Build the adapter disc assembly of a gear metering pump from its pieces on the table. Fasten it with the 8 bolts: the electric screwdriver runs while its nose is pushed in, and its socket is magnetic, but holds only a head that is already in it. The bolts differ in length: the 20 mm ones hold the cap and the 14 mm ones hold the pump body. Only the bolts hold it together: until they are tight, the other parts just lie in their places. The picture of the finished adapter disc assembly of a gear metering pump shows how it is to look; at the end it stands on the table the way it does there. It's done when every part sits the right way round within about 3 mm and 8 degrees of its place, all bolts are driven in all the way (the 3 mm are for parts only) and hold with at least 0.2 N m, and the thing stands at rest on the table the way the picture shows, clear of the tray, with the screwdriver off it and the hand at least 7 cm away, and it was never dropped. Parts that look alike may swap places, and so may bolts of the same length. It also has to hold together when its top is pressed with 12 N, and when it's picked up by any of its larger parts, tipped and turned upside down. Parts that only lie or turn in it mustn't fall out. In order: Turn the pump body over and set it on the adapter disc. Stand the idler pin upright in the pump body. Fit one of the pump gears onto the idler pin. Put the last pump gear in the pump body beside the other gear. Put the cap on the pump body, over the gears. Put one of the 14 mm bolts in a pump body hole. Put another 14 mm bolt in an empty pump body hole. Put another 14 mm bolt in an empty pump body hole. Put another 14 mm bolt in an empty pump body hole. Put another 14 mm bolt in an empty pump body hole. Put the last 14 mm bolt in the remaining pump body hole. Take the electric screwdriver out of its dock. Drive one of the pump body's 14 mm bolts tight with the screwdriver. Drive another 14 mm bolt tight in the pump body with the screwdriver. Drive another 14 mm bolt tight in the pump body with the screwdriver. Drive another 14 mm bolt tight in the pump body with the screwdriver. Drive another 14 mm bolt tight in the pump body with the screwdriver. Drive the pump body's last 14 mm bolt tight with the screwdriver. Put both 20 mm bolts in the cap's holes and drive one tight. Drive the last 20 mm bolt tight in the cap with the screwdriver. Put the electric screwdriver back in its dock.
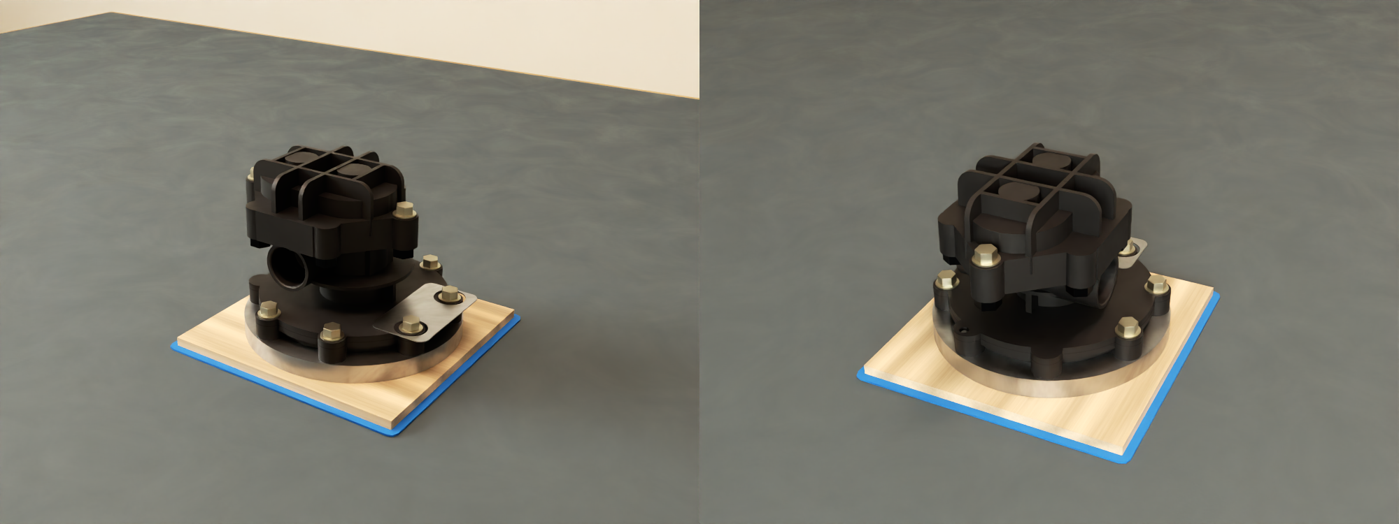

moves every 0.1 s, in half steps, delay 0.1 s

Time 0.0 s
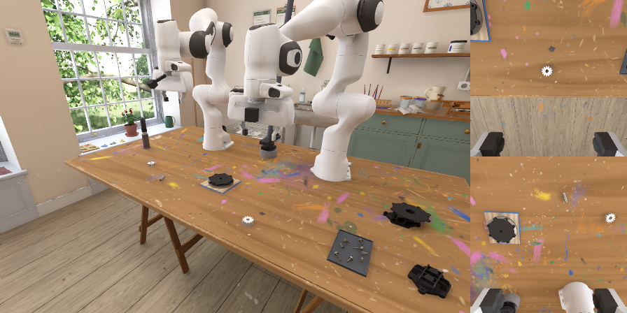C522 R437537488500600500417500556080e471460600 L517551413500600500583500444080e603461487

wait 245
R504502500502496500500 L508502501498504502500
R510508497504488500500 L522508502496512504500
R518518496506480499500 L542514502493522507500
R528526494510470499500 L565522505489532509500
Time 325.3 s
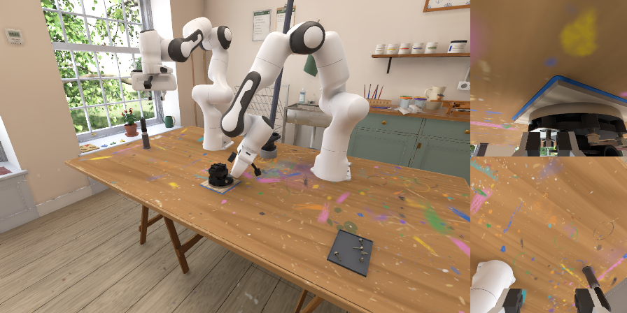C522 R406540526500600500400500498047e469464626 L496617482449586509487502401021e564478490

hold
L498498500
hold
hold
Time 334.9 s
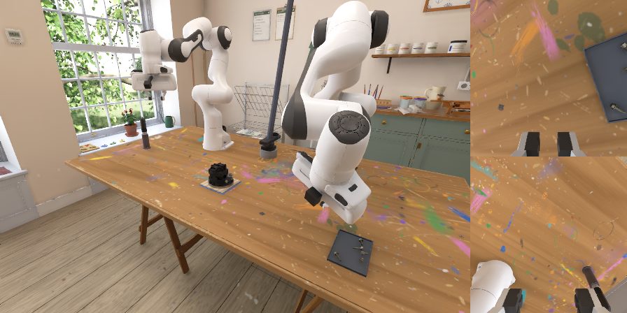C522 R406540526500600500400500498047e470464626 L560591383514586550559533426015e590477453

L559538419502484454500
L558540425502484456500
L555546435501486462500
L550552448499488468500
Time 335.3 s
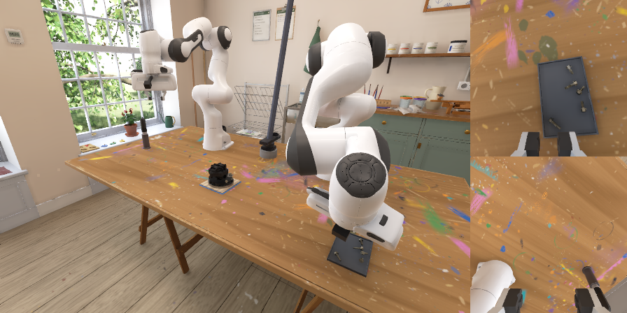C522 R406540526500600500400500498047e470464626 L573598366534576555576512436015e583494438

L539558469500492478500
L529560487499496486500
L514552503499498494500
L505538508
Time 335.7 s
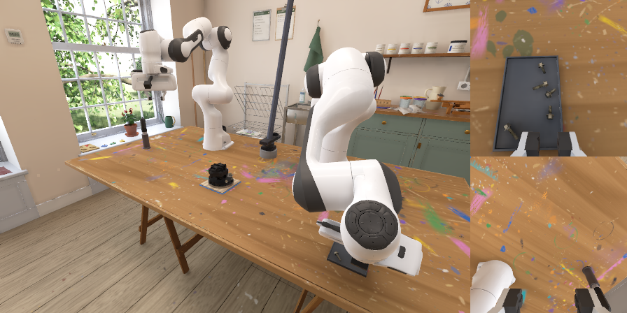C522 R406540526500600500400500498047e469464626 L581610361542571557580500440015e581509430

L502520504
L500508502
hold
hold
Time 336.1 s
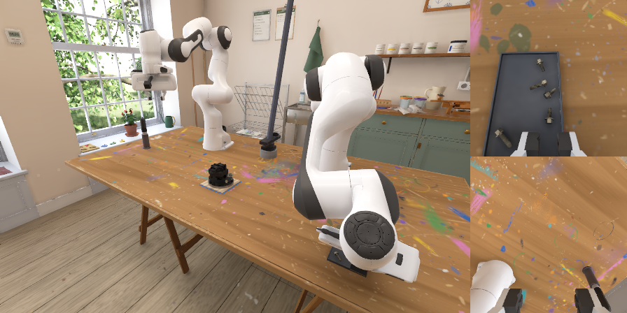C522 R406540526500600500400500498047e469464626 L582613362542570557580500441015e580511429

hold
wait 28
L502504502
L507516507500502500500
L513526513
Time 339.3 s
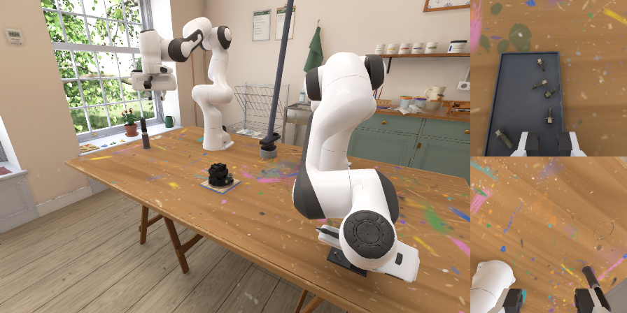C522 R406540526500600500400500498047e469464626 L582614362542571557580500440015e580511430

L515528515
L513524513
L511520511
L507516509
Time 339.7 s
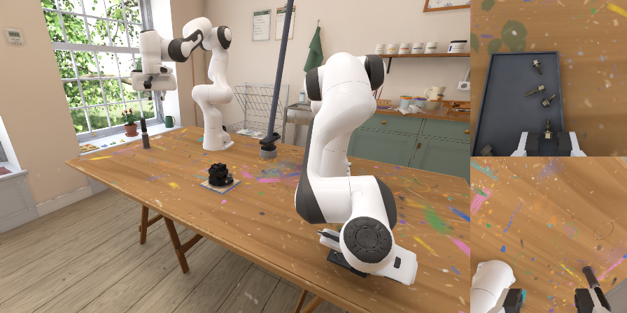C522 R406540526500600500400500498047e469464626 L585619364543571557580500440015e580511430

L504508506
hold
L500500500
L500502500
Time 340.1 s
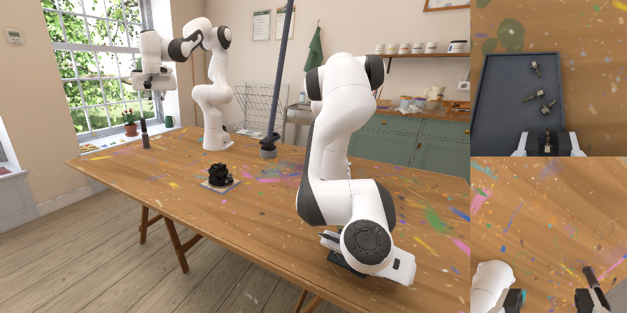C522 R406540526500600500400500498047e469464626 L586621366543571557580500440015e581511430

L500504500
hold
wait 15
L500502500500502500485
hold
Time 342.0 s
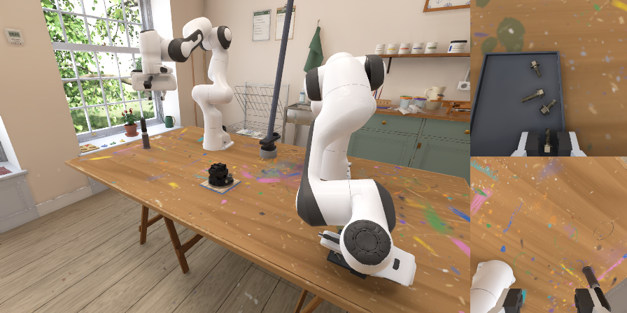C522 R406540526500600500400500498047e469464626 L586621366543571557580500440015e580511430

hold
hold
hold
hold
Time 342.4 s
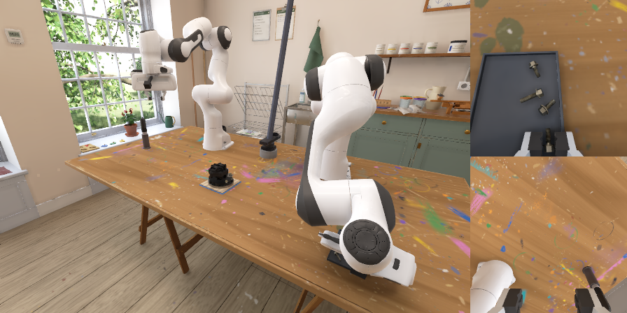C522 R406540526500600500400500498047e469464626 L586621366543571556579500439010e580511430

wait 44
L500500500
L498486500
L498466502
L495442506502506502500
L489428515506512505500
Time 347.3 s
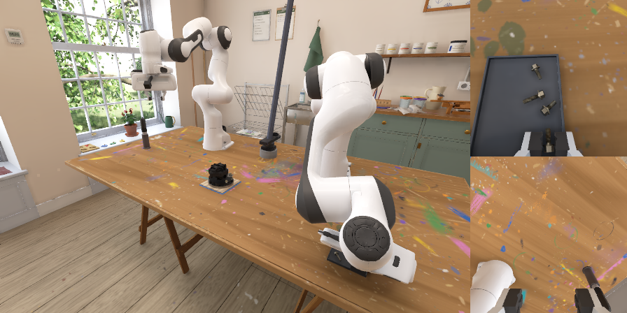C522 R406540526500600500400500498047e469464626 L586618366543571556579500439010e581509431

L479422532513524509500
L472424547517536513500
L465438559523544514500
L461448562525546514500
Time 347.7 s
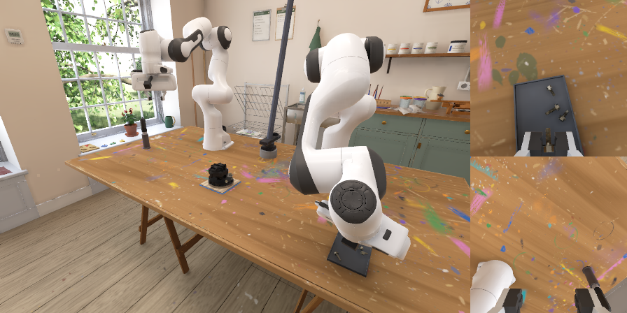C522 R406540526500600500400500498047e469464626 L582603372548569554567510427010e581496438

L461460564527546514500e492458545
L459466564527546516500
L461472565527546516500
L459472566527546516500
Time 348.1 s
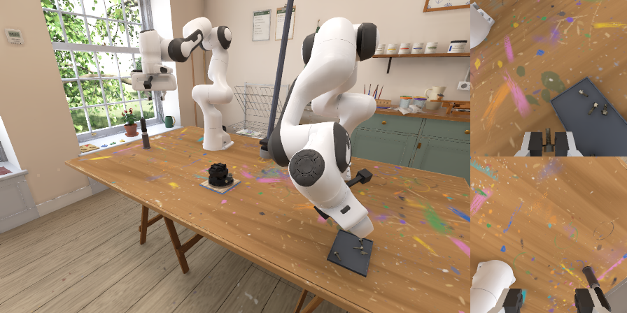C522 R406540526500600500400500498047e469464625 L574594385558566548537532413010e580486447

L455476566529544516500
L451482566529544516500
L448488569529544516500
L445490567529544516500
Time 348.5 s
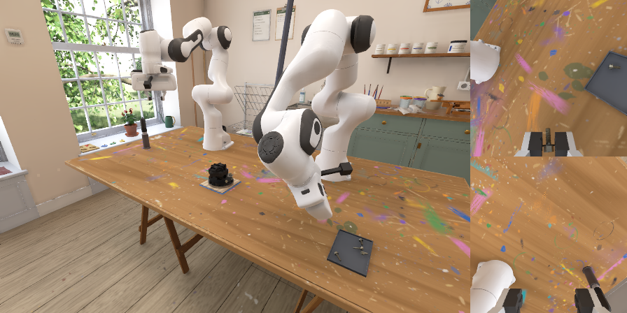C522 R406540526500600500400500498047e469464626 L565589399565564541502553415010e581480455

L443492567531542515500
L442494569532542517500
L436496570530542518500
L432498570528544518500
